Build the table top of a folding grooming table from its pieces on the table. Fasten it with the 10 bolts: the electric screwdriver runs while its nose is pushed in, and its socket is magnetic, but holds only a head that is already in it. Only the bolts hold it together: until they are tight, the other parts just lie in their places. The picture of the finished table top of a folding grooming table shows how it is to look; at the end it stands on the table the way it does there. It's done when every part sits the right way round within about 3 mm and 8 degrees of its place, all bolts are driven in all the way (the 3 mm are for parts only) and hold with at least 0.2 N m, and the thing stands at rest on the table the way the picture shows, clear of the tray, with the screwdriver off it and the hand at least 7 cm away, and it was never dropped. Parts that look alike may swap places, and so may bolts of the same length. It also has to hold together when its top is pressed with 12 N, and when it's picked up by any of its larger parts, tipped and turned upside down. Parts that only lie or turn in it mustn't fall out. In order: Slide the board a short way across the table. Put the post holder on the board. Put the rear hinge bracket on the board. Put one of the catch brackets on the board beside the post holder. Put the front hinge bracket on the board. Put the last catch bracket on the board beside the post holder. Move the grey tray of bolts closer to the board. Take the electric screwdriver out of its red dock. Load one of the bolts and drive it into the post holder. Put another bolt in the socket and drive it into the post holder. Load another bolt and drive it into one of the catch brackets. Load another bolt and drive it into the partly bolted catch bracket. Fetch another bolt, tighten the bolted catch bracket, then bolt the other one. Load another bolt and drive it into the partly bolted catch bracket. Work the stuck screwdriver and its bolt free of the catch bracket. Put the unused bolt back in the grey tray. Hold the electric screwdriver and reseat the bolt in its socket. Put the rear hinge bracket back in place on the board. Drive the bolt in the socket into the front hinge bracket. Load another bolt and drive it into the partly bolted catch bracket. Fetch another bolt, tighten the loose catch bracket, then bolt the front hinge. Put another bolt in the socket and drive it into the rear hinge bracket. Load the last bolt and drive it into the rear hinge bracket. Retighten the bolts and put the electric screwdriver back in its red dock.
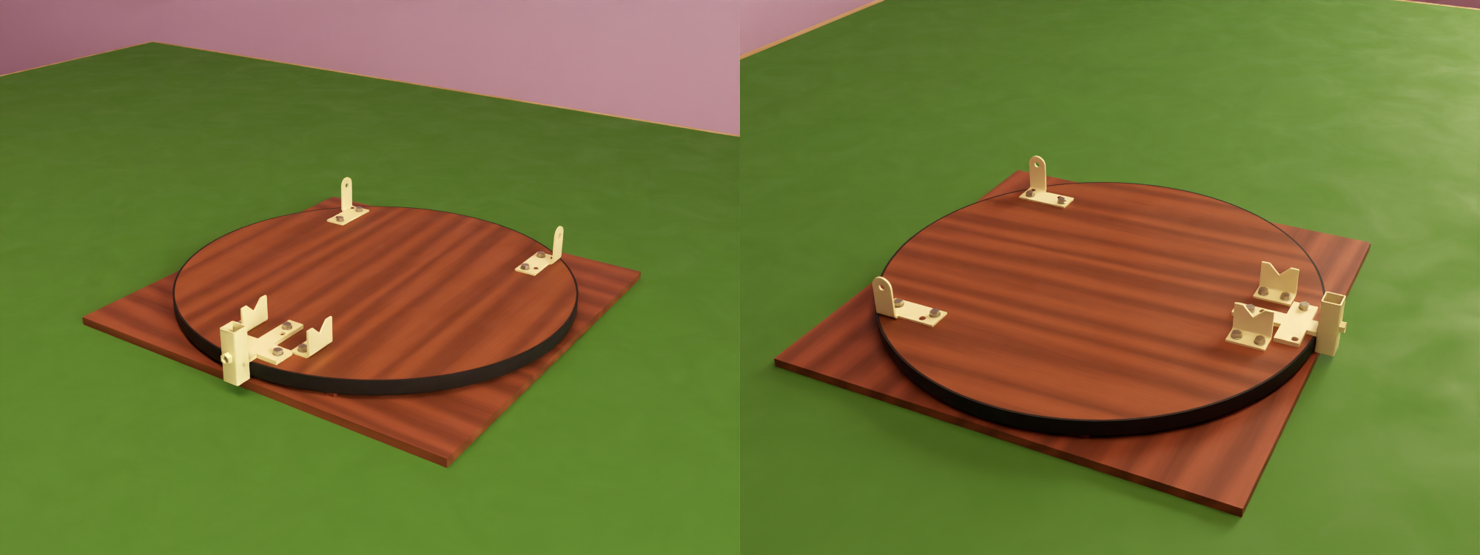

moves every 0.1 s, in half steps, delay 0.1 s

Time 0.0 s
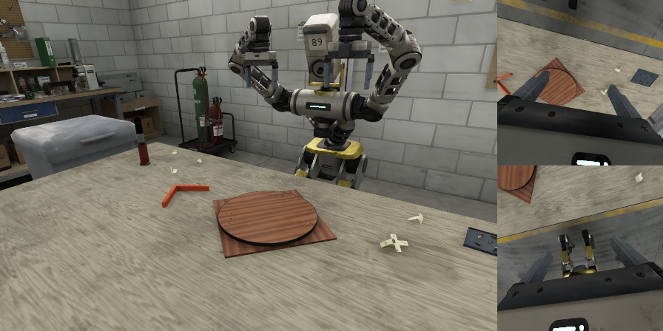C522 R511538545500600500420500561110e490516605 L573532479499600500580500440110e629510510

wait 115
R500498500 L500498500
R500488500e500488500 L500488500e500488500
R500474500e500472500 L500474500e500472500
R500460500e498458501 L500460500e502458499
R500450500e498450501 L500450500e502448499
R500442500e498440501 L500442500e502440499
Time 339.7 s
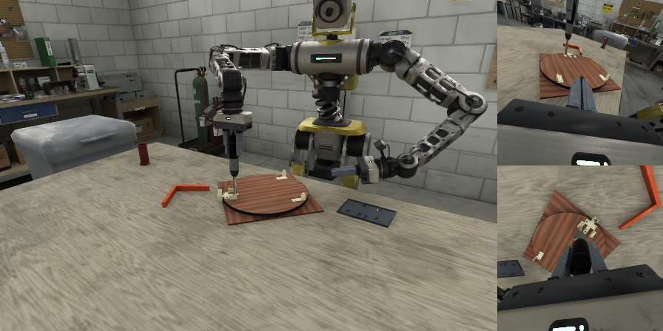C522 R486577467498600499413499549031e475510538 L563597469403515520520500598002e673553486

hold
R501506502
R501504502
R503502500
hold
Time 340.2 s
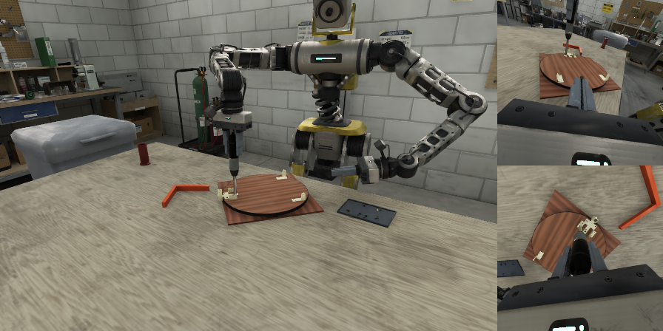C522 R485577468499600499413499549031e475510538 L563597469403515520520500598002e673553486

R503504500
hold
hold
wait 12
R501506502500500500500
hold
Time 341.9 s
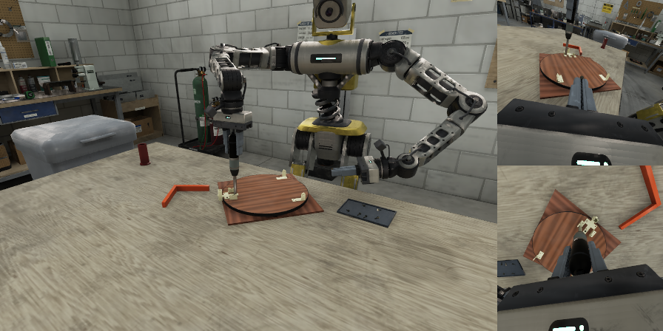C522 R486577468499600499413499549031e475509538 L563597469403515520520500598002e673553486

hold
R503506500
R503508500
R503510500
R500510500
hold
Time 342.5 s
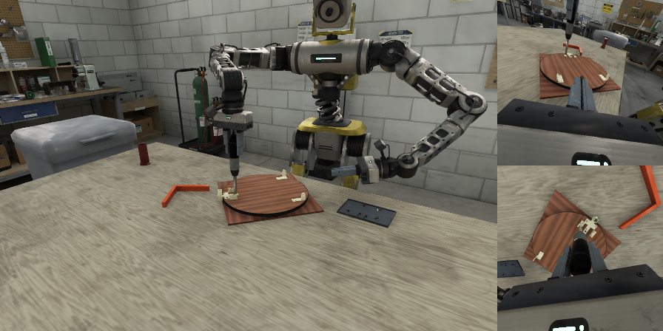C522 R486577468498600499413499550031e475509538 L563597469403515520520500598002e673553486

R500508497
hold
hold
R504510502
hold
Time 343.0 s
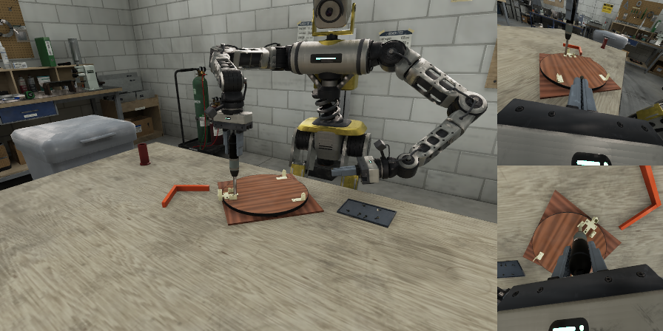C522 R486577467498600499413499549031e475510538 L563597469403515520520500598002e673553486

R502508503
R501508504
R497510502
hold
R497508500
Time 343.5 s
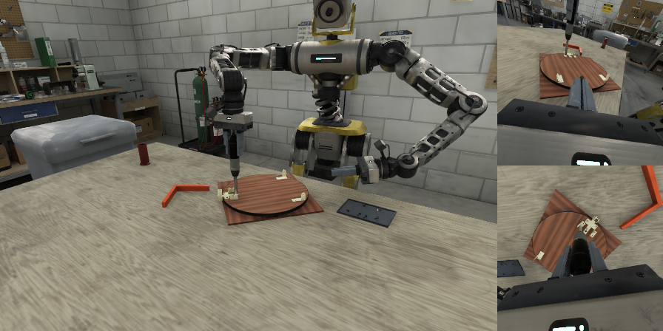C522 R486577468499600498413500549031e475510538 L563597469403515520520500598002e673553486

R499508498
R500508500
hold
hold
hold
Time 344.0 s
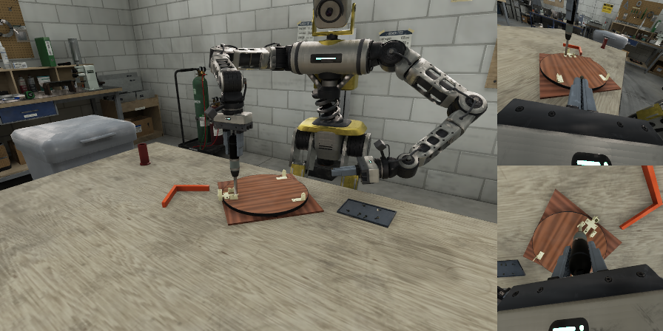C522 R486578467499600499413500549031e475510538 L563597469403515520520500598002e673553486

hold
hold
hold
hold
R501506502
